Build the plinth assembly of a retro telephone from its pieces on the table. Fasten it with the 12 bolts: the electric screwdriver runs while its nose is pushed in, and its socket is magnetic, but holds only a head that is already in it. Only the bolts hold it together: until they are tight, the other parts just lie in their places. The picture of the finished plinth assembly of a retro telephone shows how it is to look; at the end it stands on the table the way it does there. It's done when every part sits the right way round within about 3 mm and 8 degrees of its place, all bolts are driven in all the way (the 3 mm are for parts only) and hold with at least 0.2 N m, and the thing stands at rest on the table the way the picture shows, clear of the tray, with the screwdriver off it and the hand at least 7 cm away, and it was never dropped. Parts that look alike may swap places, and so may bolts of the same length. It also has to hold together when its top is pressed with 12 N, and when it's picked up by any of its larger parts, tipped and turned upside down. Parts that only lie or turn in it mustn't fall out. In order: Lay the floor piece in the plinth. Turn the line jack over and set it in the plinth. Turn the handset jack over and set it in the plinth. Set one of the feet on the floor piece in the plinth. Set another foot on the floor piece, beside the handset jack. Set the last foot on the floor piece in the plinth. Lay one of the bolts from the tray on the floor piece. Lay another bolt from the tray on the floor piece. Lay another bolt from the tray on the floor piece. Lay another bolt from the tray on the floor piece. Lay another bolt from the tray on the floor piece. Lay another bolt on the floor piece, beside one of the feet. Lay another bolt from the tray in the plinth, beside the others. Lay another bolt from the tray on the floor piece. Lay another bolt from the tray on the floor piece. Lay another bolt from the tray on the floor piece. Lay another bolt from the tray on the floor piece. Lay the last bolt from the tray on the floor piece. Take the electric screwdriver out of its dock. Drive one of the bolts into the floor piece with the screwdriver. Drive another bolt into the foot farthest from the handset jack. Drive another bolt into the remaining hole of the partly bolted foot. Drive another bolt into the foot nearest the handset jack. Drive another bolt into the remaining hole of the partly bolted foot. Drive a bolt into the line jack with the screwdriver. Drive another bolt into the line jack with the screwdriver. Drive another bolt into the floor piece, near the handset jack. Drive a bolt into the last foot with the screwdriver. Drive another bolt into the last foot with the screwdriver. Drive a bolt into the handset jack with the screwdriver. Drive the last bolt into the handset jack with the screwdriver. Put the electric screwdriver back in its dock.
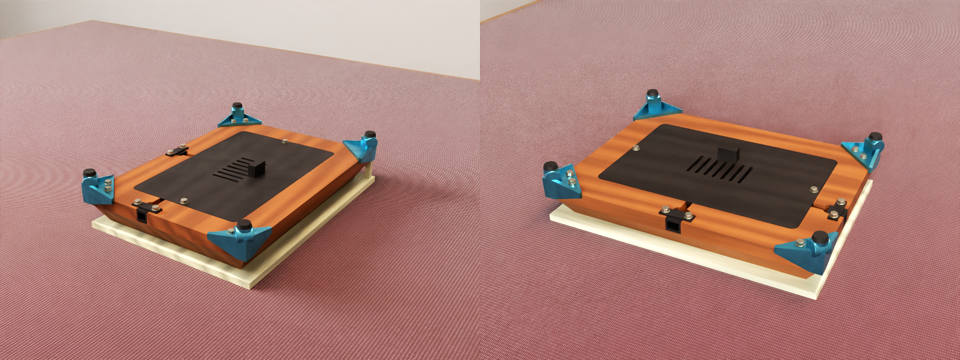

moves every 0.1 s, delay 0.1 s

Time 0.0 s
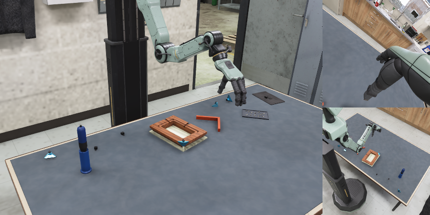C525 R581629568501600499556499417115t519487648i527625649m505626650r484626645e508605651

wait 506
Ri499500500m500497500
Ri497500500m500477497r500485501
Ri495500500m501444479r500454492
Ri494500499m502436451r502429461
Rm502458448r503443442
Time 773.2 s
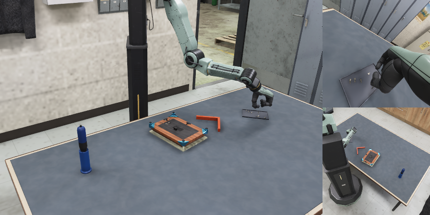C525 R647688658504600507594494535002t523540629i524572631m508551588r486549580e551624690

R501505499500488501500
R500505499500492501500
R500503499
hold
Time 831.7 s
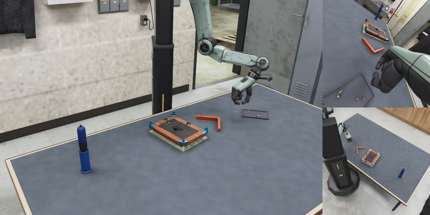C525 R620683657496600492404494471002t522541629i524571631m508552590r486548580e571612713

R538517514501506499500
R529514510501504499500
R518510506501502498500
R507504503
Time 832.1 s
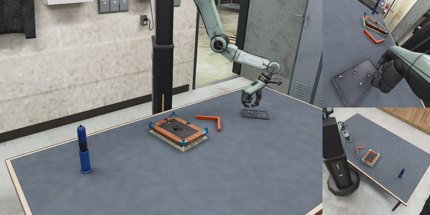C525 R635690663496600492402494479002t522541629i524571631m508552590r486548580e589606708

hold
R499500500
R500500500501500500500
hold
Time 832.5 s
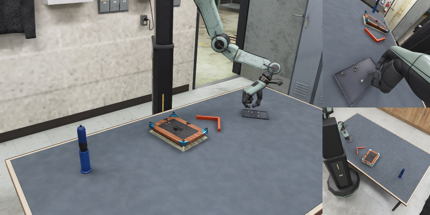C525 R635691663497600493402495479002t522541629i524571631m508552590r486548580e590605708

R500500500
hold
hold
hold
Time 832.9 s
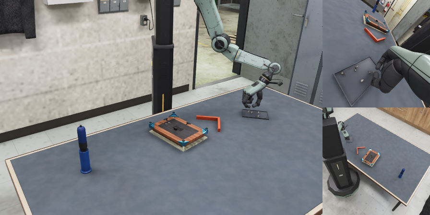C525 R635691663497600494402495479002t522541629i524571631m508552590r486548580e591605707

hold
hold
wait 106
R501501499500501500500
R501503498500504500500
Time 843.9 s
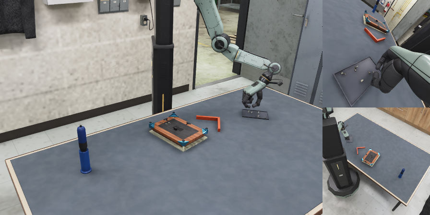C525 R635691663497600494402495479002t522541629i524571631m508552590r486548580e590605708

R502505496500507500500
R503509494500509500500
R503511492500511500500
R502510493500511500500
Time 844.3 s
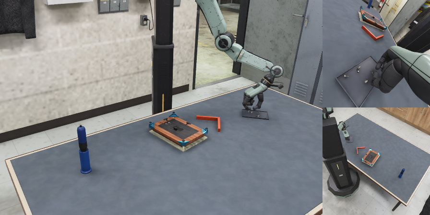C525 R636694661496600494401495490002t522541629i524571631m508552590r486548580e596603704

R501507495500508500500
R500506498
R499506500
R499505501
